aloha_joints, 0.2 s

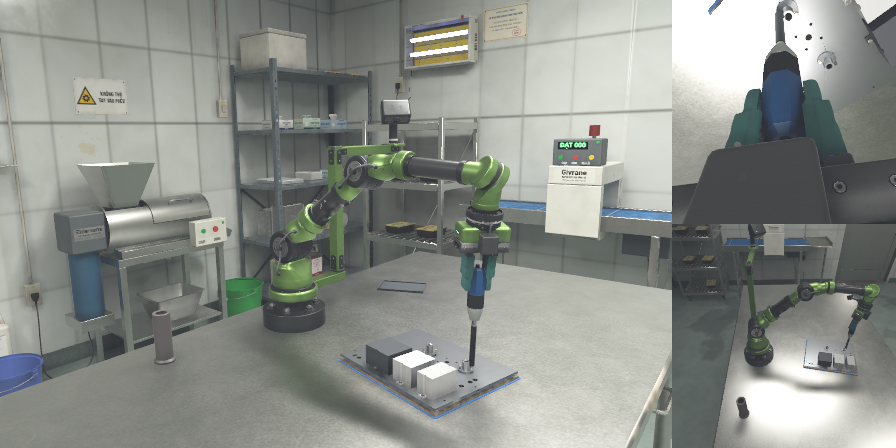R joints -4 46 -12 49 -25 116 0, 520 5 963, -13 9 -99, -69 -72 3, 30. Camera 948 -901 1259, -65 74 -18, 75 66 -2
[-0.069, 0.799, -0.217, 0.855, -0.442, 2.025, 0.000, 0.32]

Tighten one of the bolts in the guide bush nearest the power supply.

[-0.069, 0.800, -0.218, 0.852, -0.445, 2.030, -0.003, 0.00]
